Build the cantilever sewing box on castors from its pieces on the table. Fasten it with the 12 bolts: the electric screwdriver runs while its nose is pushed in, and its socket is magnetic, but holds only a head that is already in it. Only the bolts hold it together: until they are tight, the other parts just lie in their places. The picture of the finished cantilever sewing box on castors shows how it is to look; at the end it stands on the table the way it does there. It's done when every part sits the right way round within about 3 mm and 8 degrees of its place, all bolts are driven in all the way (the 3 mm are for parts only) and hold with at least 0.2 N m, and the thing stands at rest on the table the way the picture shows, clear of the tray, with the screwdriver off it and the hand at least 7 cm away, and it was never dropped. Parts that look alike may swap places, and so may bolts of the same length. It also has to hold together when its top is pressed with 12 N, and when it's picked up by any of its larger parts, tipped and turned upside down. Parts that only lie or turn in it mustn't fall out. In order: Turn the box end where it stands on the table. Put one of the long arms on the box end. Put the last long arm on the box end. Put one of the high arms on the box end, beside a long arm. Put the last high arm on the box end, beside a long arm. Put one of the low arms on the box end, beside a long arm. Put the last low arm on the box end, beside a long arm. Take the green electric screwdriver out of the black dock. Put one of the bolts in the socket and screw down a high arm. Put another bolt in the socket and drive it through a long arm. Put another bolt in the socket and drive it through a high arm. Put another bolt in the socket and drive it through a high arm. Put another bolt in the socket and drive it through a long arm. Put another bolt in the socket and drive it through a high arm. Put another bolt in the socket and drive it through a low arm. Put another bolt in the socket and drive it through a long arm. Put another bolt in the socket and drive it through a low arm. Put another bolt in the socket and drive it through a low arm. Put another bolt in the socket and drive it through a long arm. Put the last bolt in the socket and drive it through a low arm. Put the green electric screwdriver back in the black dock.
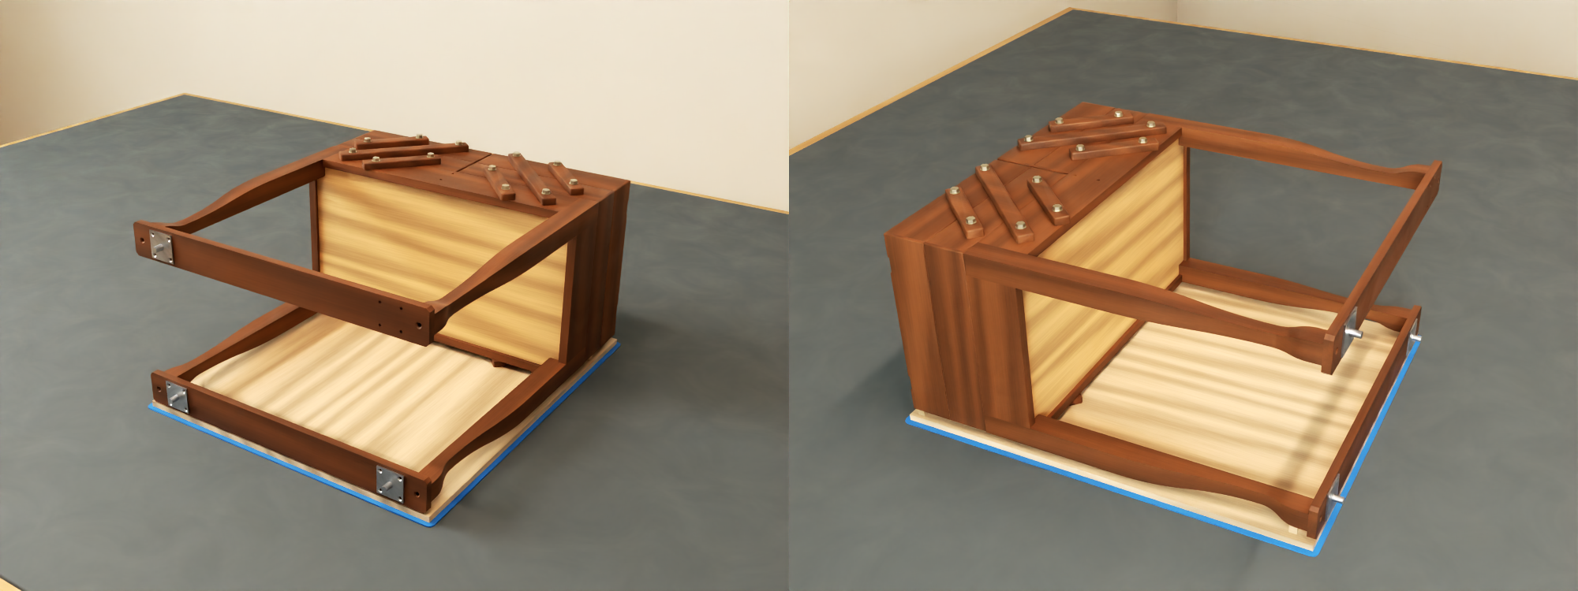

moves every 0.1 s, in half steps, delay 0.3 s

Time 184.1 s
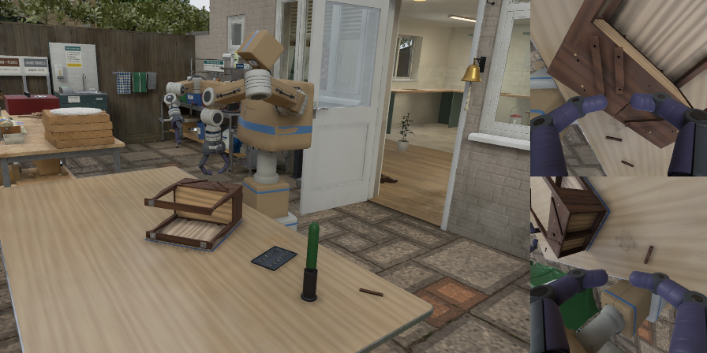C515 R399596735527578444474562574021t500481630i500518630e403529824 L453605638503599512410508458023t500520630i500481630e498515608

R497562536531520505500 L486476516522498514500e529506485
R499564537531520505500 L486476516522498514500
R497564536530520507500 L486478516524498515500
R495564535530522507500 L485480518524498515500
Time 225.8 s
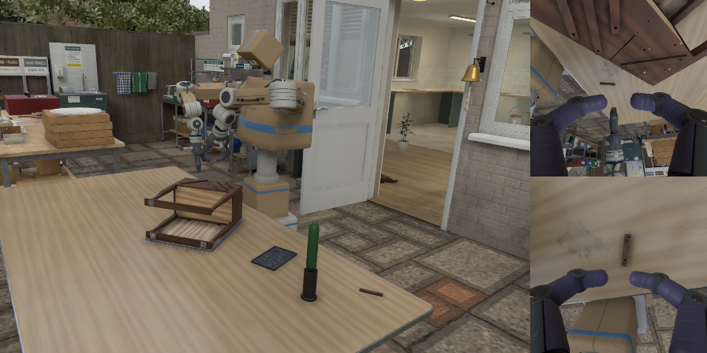C515 R424632722505599490475511596021t500481630i500519631e401539770 L448593649475585547410497457023t500520630i500481631e518523598

R501558503 L482484510515500507500
R500542504 L490488508511500505500
R503522503 L494492504
hold
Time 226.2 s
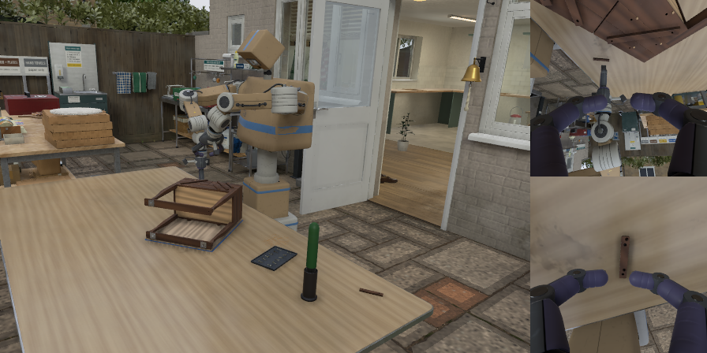C515 R426648720501600500478500598021t500481630i500519631e407549761 L441589651470574560410498457023t500520630i500481631e518526598

L500496504502500501500
hold
L501498503500500500500
hold
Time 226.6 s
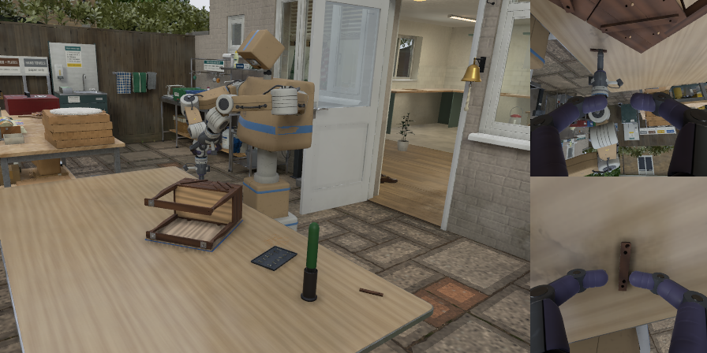C515 R427652720500600500478500598021t500481630i500519631e407551760 L440588651469571563410498457023t500520630i500481631e518527598

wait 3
R503500503
R508508506500502500500
R516516509
R517518512
R516516514
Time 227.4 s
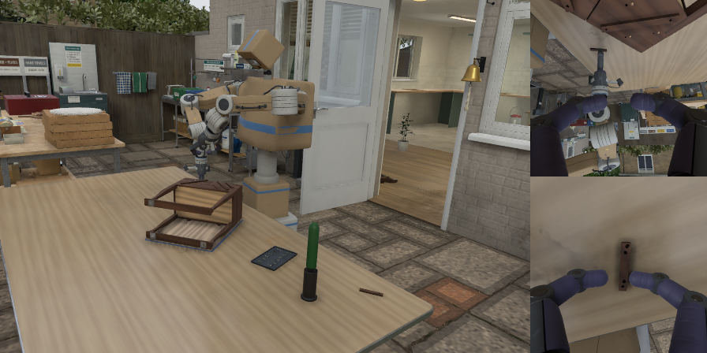C515 R427652721500600500478501598021t500481630i500519631e407552761 L440588651469571563410498457023t500520630i500481631e518527598

R514514513
R511514509
R506512507
R503508503
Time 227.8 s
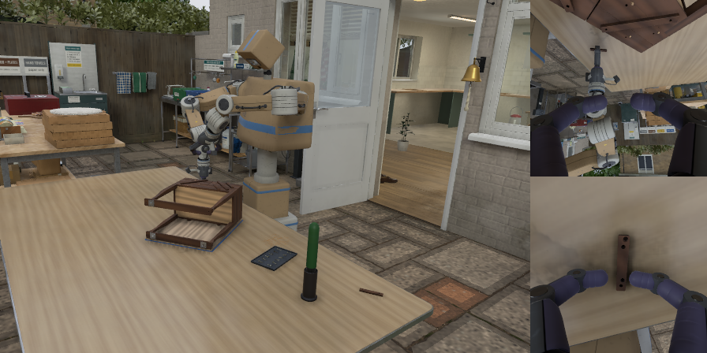C515 R430656722500600500479500598021t500481630i500519631e408555761 L440588651469571563410498457023t500520630i500481631e518527598

R501504503
hold
hold
hold
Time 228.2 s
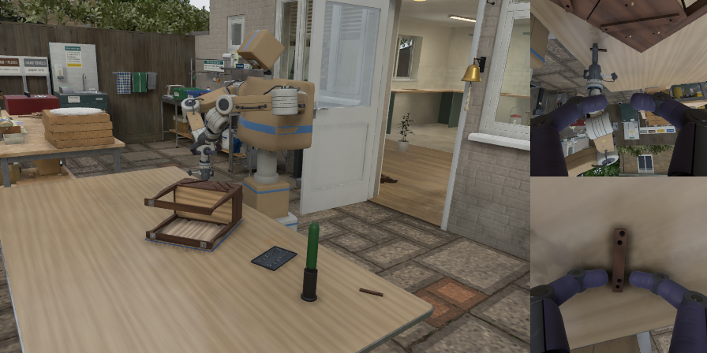C515 R431659723500600500479500598021t500481630i500519630e409557761 L440588651469571563410498457023t500520630i500481631e518527598

Rt500500501
hold
Ri500500501
Rt500504501i500496501
Rt500501499i500497499
Rt500503498i500494497
Rt500504498i500493497
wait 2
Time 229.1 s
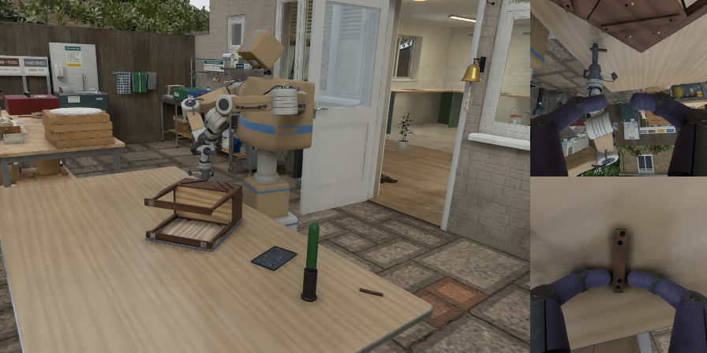C515 R431659723500600500479500598016t500483629i500516630e409557761 L440588651469571563410498457023t500520630i500481631e518527598

Rt500502500
Ri500497499
Rt500503499i500496499
Rt500503499
Rt500504499
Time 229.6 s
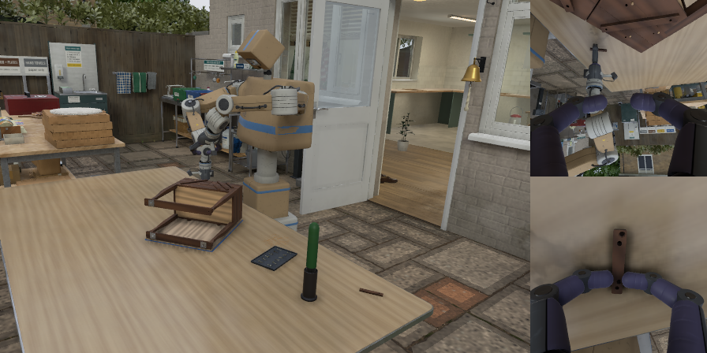C515 R431659723500600500479500598008t500487629i500511628e409557761 L440588651469571563410498457023t500520630i500481631e518527598

Ri500495499
hold
hold
Ri500494498
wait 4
R501498503 L499500508498504504500
R501494503 L493506515497508507500t500499500
R501492503 L488512525492514512500
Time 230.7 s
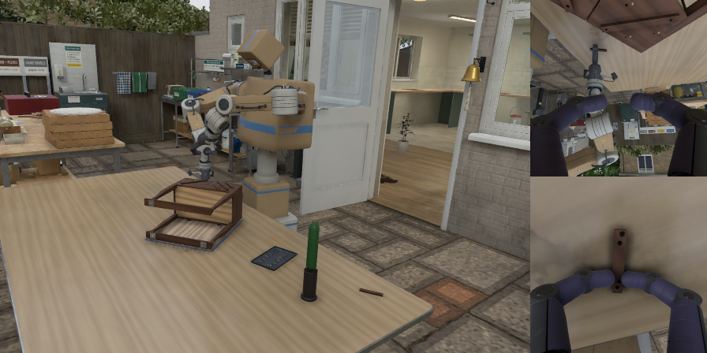C515 R431659723500600500479500598006t500488629i500511629e409557761 L440588651469571563410498457023t500520630i500481631e518527598

R500488500 L483516532490520517500
R502482501t500504498 L480518535490522522500i500501500
R501474503498500499500t500505498i500494497 L479520537490524522500e465502510
R500470504495500498500e487478514 L478520538489524524500
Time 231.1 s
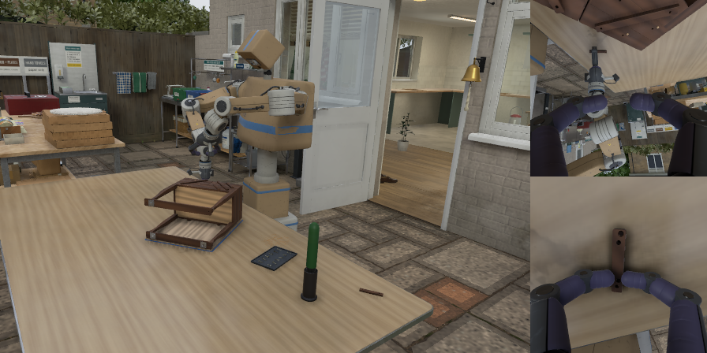C515 R431658723500600500479500598006t500488629i500510630e408556761 L437591655469571563407489466022t500519630i500481631e514528598

R500468504491498496500 L478518538487524523500
R495466498487496494500i500493496 L478518538487524523500
R493470492484494493500 L478522538487524523500
R486470487482492492500 L476520538489526524500
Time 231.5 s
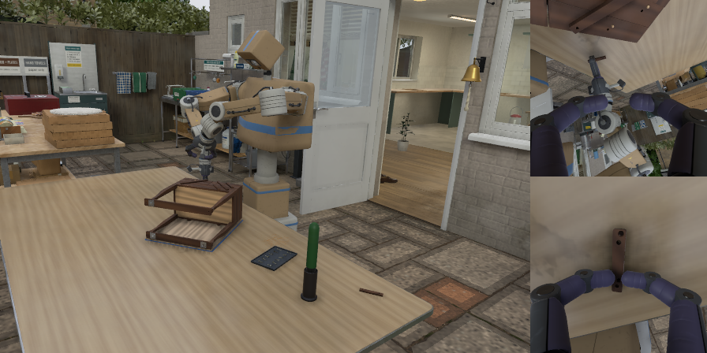C515 R431652723502600496479504598006t500488630i500511630e406552764 L432595662469571563405472485021t500519630i500481630e506528601

R482472485480492491500 L476522539489526524500
R482472485480494491500 L478522538489524524500
R482470485478494490500 L480520539489524524500
R483468484478494490500 L481520537489524524500
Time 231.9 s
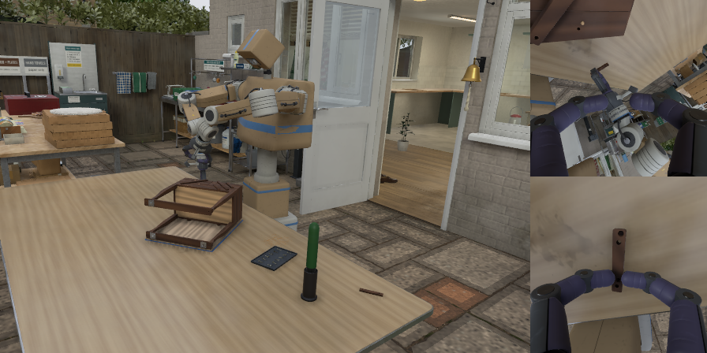C515 R428646720507598484474517595006t500488630i500511630e402548772 L427601670469571563410456505021t500519630i500482630e498530604

R483470484479494493500 L481520537487524523500
R483470484479492493500 L479520537487524523500
R485470484479492493500 L478520538489524524500
R483470484479494493500 L476516538489524524500
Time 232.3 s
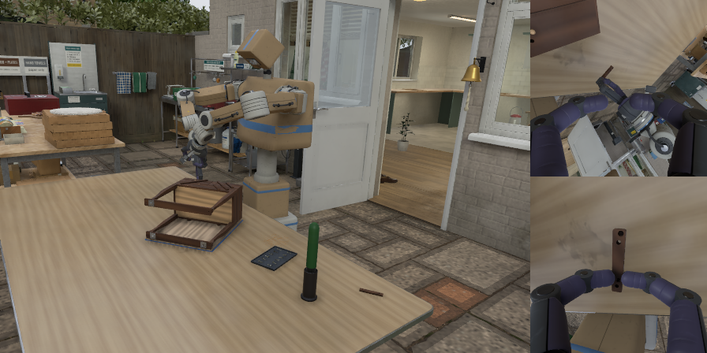C515 R424640716514594470472533590006t500488630i500510630e399546782 L423605677469571563421444524021t500519630i500482630e491533609

R483470484479494493500 L480514535489524524500
R483470484479494493500 L484512530489524524500
R483470484479494493500i500494497 L487508523487524523500
R486472483479494493500 L487500518487524523500
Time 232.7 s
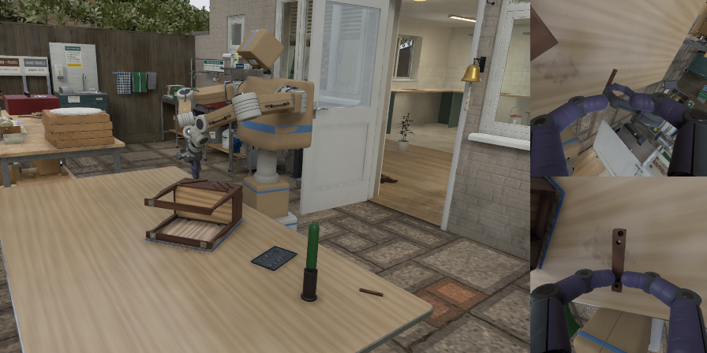C515 R421634712521588458469547583006t500488630i500510630e398546790 L418610685468571563437434542021t500519630i500482630e484535614

R484470482476494494500 L489494515489524524500
R483470484476496494500 L487506523491522520500
R485470484478496495500 L483524532493518516500
R488476488483496494500 L484532535496510509500
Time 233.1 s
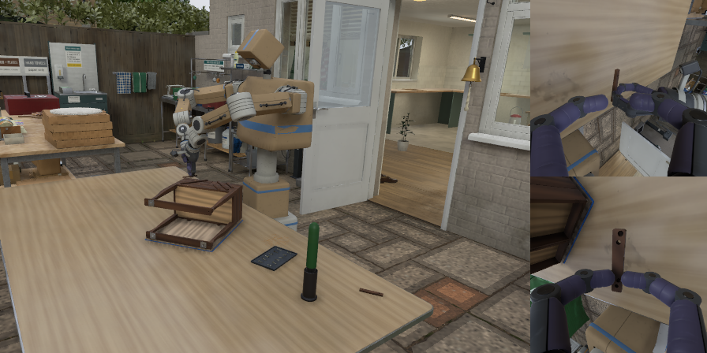C515 R417628708527580446469560573006t500488630i500510630e398546795 L414611689468571563457430557021t500519630i500482630e480535618

R492480490486496496500 L487526529
R497486492492498499500t500505497 L494516517
L499504506
hold
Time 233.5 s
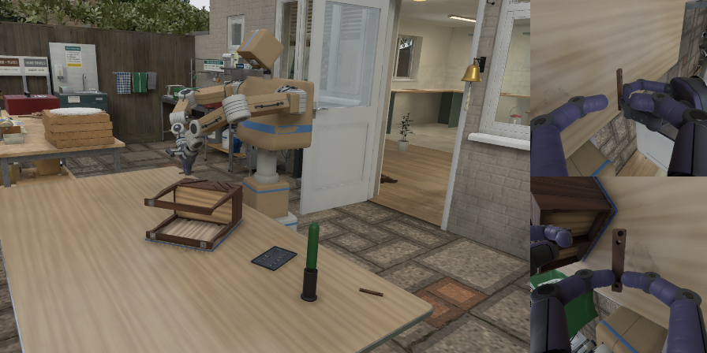C515 R414623705532571437469570564006t500488630i500510630e398547799 L411617695469571563468429563021t500519630i500482630e475539624

R504498502
hold
hold
hold
hold
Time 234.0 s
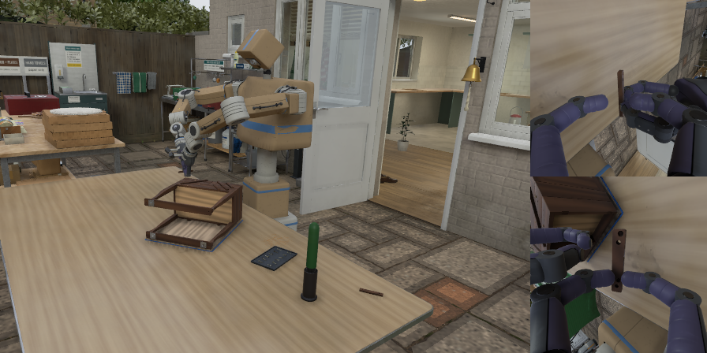C515 R414623705532570436469571563006t500488630i500510630e398547799 L410617696468571563468429563021t500519630i500482630e475540625

hold
L500502504
L495512515
L493520525t500499499i500502499
L490526531t500497499i500505498
L492526527t500495498i500508497
L493518521t500495498i500509497
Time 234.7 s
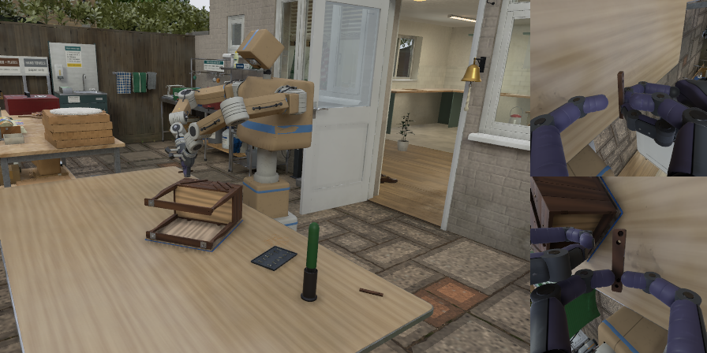C515 R414623705532570436469571563006t500488630i500510630e398547799 L409619698468571563468429563021t500519630i500482630e473542627

L497510512t500501501i500497502
L500502504
hold
hold
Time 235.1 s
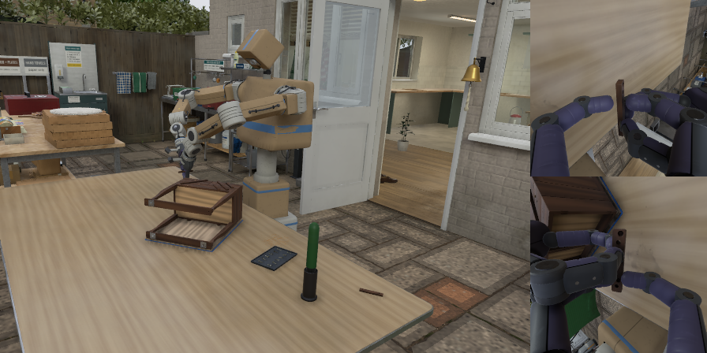C515 R414623705532570436469571563006t500488630i500510630e398547799 L407625703468571563468429563008t500514628i500490628e470546632

Lt500499500i500502500
Lt500496498i500507497
Lt500493497i500511495
Lt500492496i500511494
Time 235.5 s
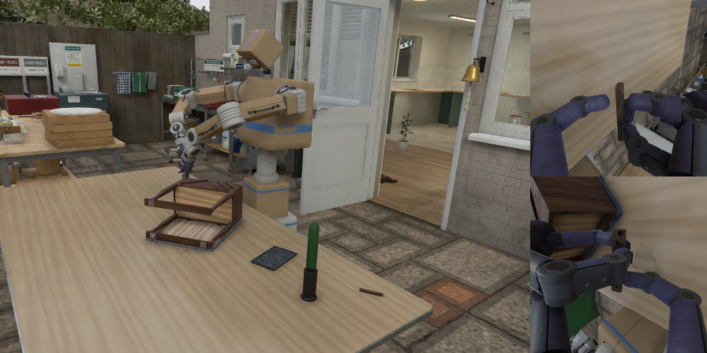C515 R414623705532570436469571563006t500488630i500510630e398547799 L407625704468571563468429563017t500517630i500483631e470546632

Lt500494498i500508496
Lt500502502i500495504
Lt500502502i500500502
Lt500499500i500505499
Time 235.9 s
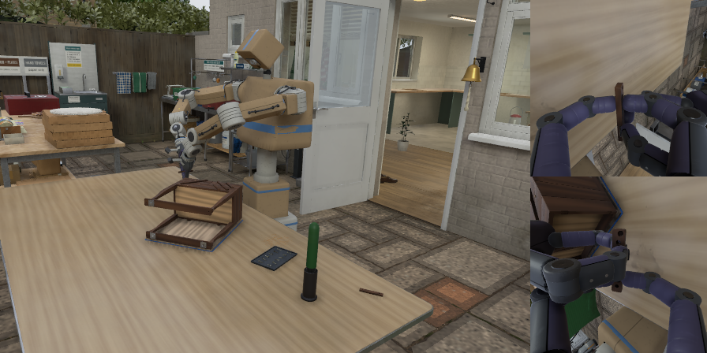C515 R414623705532570436469571563006t500488630i500510630e398547799 L407625704468571563468429563002t500511627i500492627e470546632

Lt500494497i500511495
Lt500493497
Lt500493497i500509496
hold
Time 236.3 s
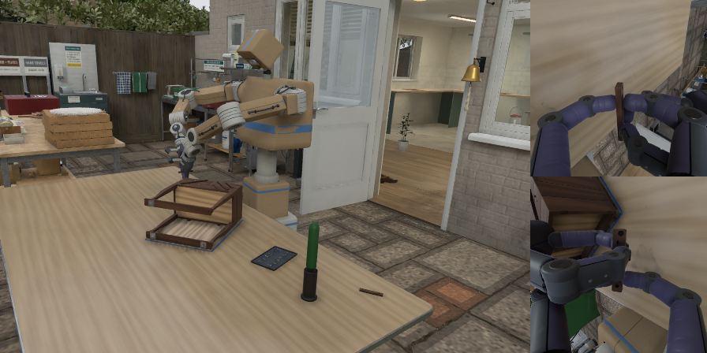C515 R414623705532570436469571563006t500488630i500511630e398547799 L407625704468571563468429563002t500512629i500493628e470546632

Li500510495
Lt500493497
hold
hold
Li500511494
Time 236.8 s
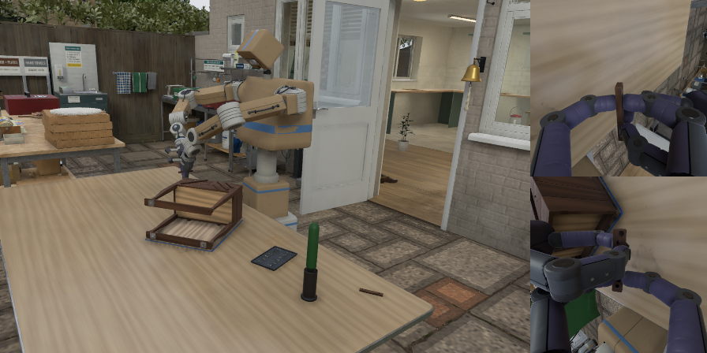C515 R414623705532570436469571563006t500488630i500511630e398547799 L407625704468571563468429563001t500510629i500493629e470546632

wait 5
Rt500503498i500496498
Rt500501500i500499500
Rt500498500i500502500
Rt500496500i500504500
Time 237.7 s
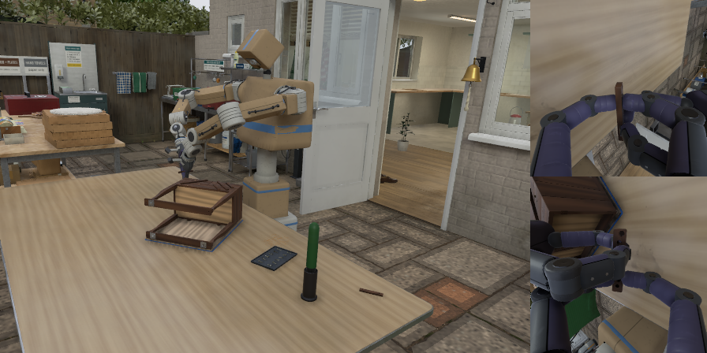C515 R414623705532570436469571563006t500488630i500511630e398547799 L407625704468571563468429563000t500510629i500493629e470546632

Rt500493500i500507500
hold
Rt500497500 Li500510494
hold
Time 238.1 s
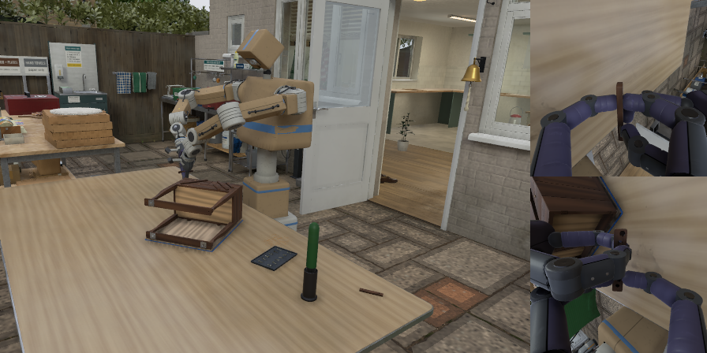C515 R414623705532570436469571563011t500485630i500513630e398547799 L407625704468571563468429563000t500510630i500493629e470546632

R502496501 Lt500493495
R500490504
R497484512 L504500495
R493478521 L510510487498500499500
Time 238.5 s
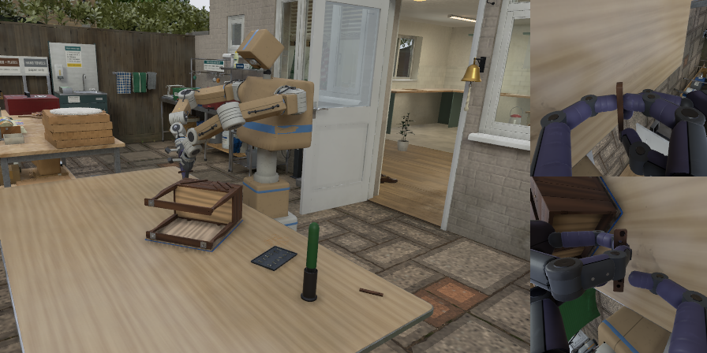C515 R414623705532570436469571563020t500481630i500518630e398547799 L407625704468571563468429563000t500510630i500493629e470546632

R490472526t500499500i500501500 L523518482495500498500
R486464531 L544518485484498493500
R484456535 L561514491475498487500
R485454537 L570516490471498482500
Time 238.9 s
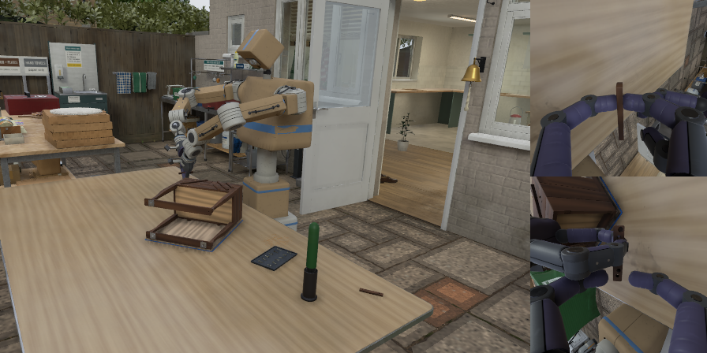C515 R412619709532570436469571563020t500481630i500518631e398544804 L409627702469572562467431564000t500510630i500493629e471546631

R486452535i500501500 L575520486469498481500
R485450533 L578524478469498481500
R486448531 L580526473467498481500
R487450529 L579528472467498481500
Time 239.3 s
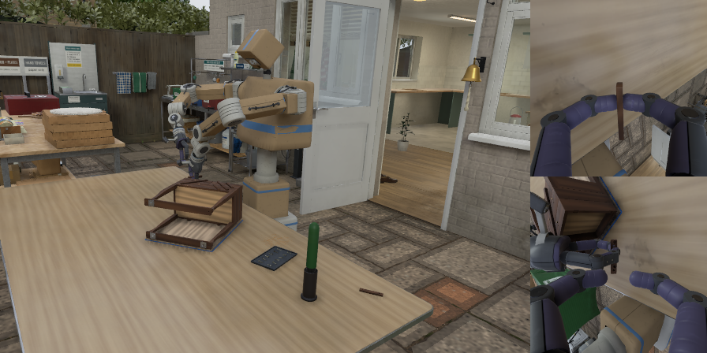C515 R409610716532570436469571563022t500480630i500519631e399539812 L422632699476585547459448575000t500510629i500493629e470541631

R487452529 L576528473466498482500
R485452528 L575530475468498483500
R488454527 L571528475468496483500e478496549
R491458525 L565526477466496482500
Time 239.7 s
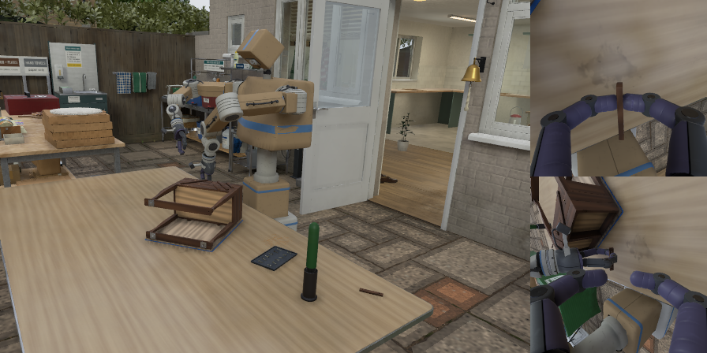C515 R405600723532570436469571563023t500480630i500520631e401533819 L439638693487596525453472584000t500510629i500493629e467537636

R491462520 L557530482470498484500
R492470518 L537542491481498489500e492548532
R494476513e504486506 L517548497
R497482507 L507542499498500499500
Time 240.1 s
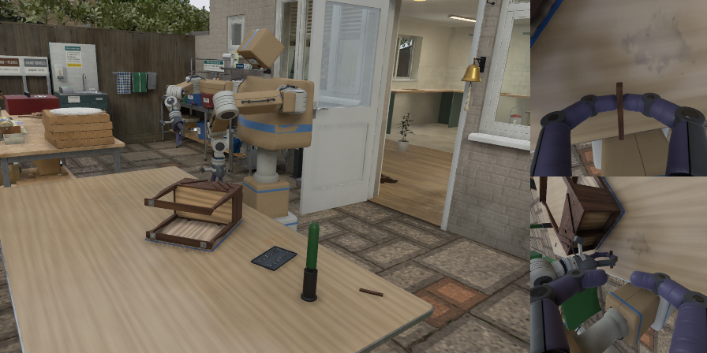C515 R402593728532570436469571563023t500480630i500520631e403529823 L451644688497600505449494586000t500510629i500493629e464537643

R498484505 L503526499
hold
hold
hold
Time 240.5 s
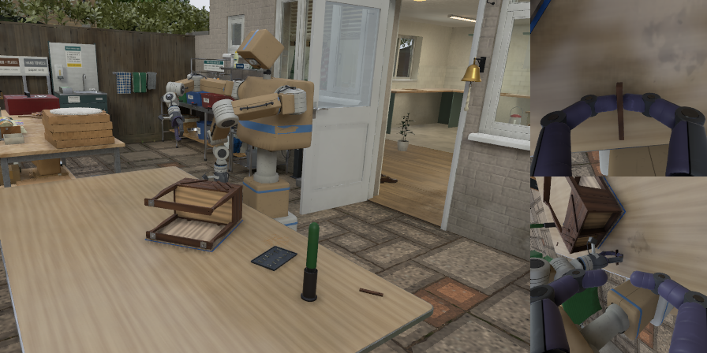C515 R400588731532570436469571563023t500480630i500520631e404526825 L454654687500600500449501586000t500510629i500493629e464547648

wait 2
L503500499
L503506499i500510495e503514499
L502514501
L502516501e507526499
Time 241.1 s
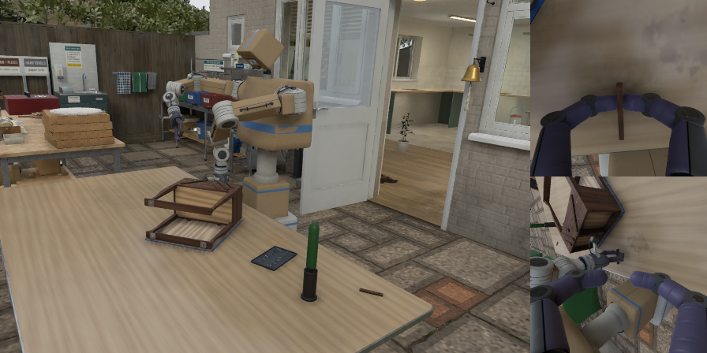C515 R400588731532570436469571563023t500480630i500520631e404526825 L454654687500600500449500586000t500510629i500493629e464547649

L502514501
L503510499
L503506497t500495497i500508496
L503502499t500498499i500503499
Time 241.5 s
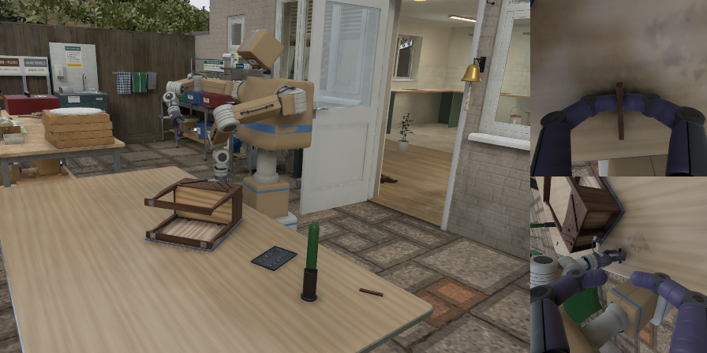C515 R400588731532570436469571563023t500480630i500520631e404526825 L454657687500600500449501586000t500510629i500493629e465552648

Lt500501500i500499500
Lt500503500i500497500
Lt500505500i500495500
Lt500506500i500492500
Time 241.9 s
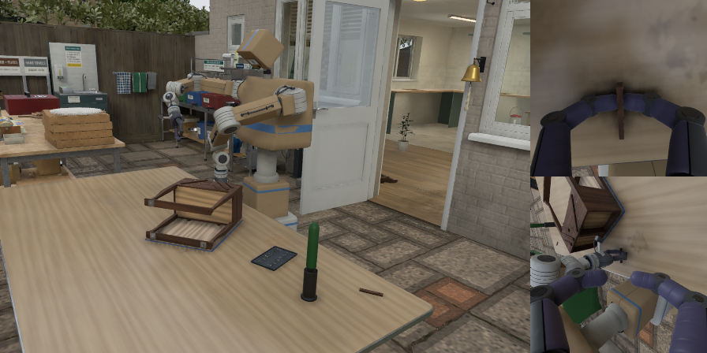C515 R400588731532570436469571563023t500480630i500520631e404526825 L454659687500600500449501586002t500511630i500493630e465552648

Lt500503500
Li500496501
L504498500t500502500i500496501
L508496506
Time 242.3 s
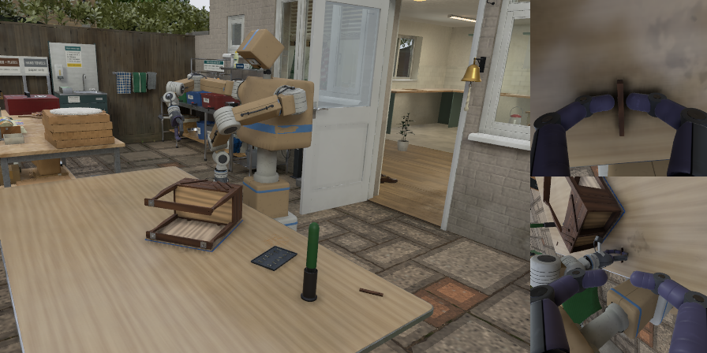C515 R400588731532570436469571563023t500480630i500520631e404526825 L454659687500600500449500586015t500517630i500486630e465552648

L512494512
L510494516i500499500
L509498515
L503498512
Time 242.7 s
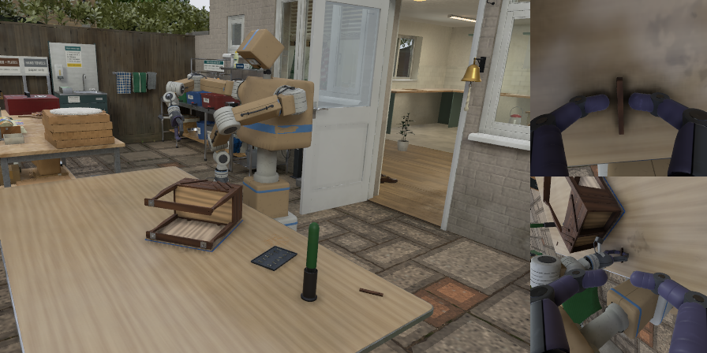C515 R400588731532570436469571563023t500480630i500520631e404526825 L455658688500600500449500586020t500519630i500482631e465553649

L500498509
L499496506
L500496504
L502492501
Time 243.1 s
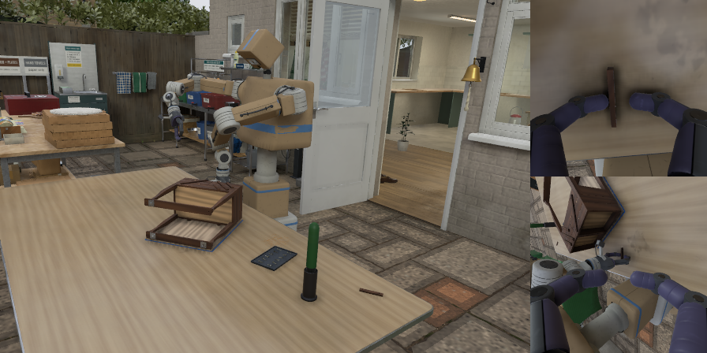C515 R400588731532570436469571563023t500480630i500520631e404526825 L455658691500600500449500586021t500519630i500482631e464553651

L503486499
L503482497
L504482495
L503488497
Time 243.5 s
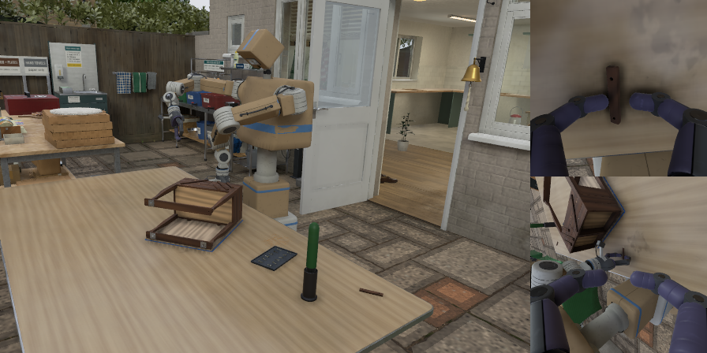C515 R400588731532570436469571563023t500480630i500520631e404526825 L455657692500600500449500586021t500519630i500482631e464552651

hold
hold
hold
hold
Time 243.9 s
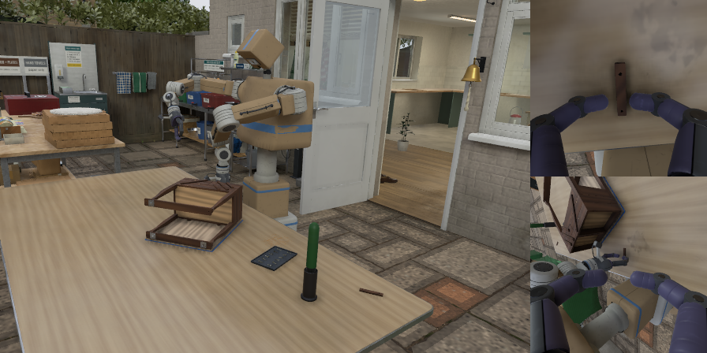C515 R400588731532570436469571563023t500480630i500520631e404526825 L455655691500600500449500586021t500519630i500482631e464551650

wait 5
L503502499
L504508502
L504512502
L504512502
L504512502
L504510500
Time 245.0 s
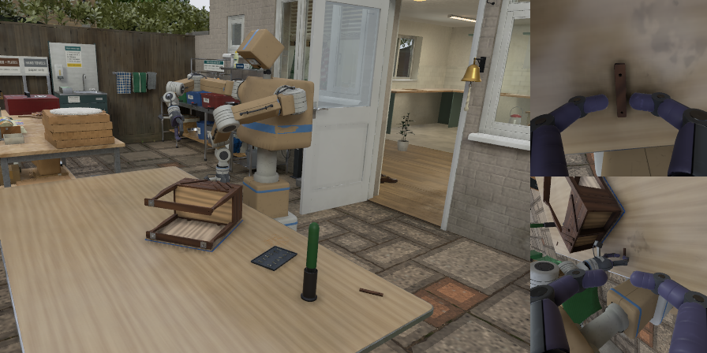C515 R400588731532570436469571563023t500480630i500520631e404526825 L455656692500600500449500586021t500519630i500482631e464552651

L504506500
L503502499
hold
hold
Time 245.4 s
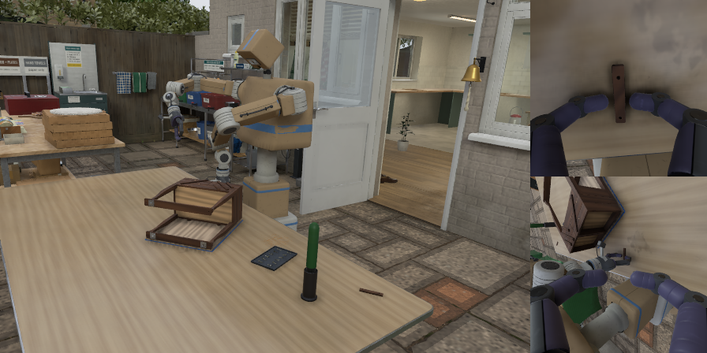C515 R400588731532570436469571563023t500480630i500520631e404526825 L455659692500600500449500586021t500519630i500482630e464554652

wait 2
Lt500500501
Li500499501
Li500500501
L503502499t500497499i500505498
Lt500494497i500510496
L503502499t500492496i500512494
Lt500494498i500509496
Li500505499
Lt500496499i500506498
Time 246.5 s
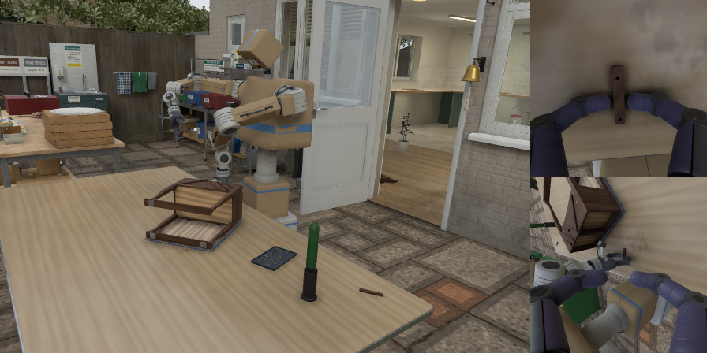C515 R400588731532570436469571563023t500480630i500520631e404526825 L455659692500600500449500586010t500515628i500488628e464554652

L503500499t500494498i500508497
hold
hold
Lt500494498i500509496
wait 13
L503500499
L504496500
L504494500
L503490499t500494497i500510495
L503482499t500493497i500511495
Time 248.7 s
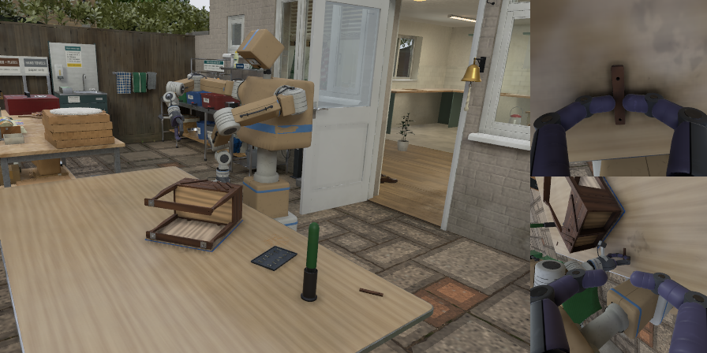C515 R400588731532570436469571563023t500480630i500520631e404526825 L455659692500600500449500586007t500512628i500489628e464554652

L503472499
L503460499
L503448499t500492496i500511494
L500436491
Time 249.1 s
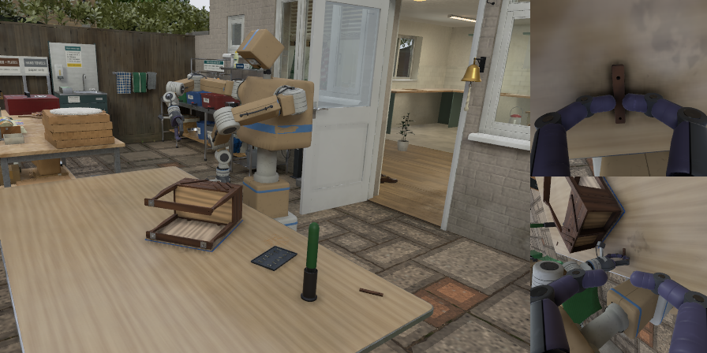C515 R400588731532570436469571563023t500480630i500520631e404526825 L456657692500600500449500586006t500512629i500489629e464552651

L494426484
L491418476
L490418474
L488416473
